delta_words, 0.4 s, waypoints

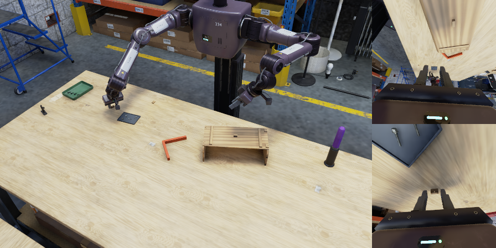R -486 1160 1533, -24 87 43, -88 0 -48, 34. L 186 925 1201, -59 76 27, -43 -1 -90, 30. Base. Camera 1189, -3 65 76, 100 4 0

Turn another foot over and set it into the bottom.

R left 2 down 14 away 3 ccw 3 L right 0 B500500500
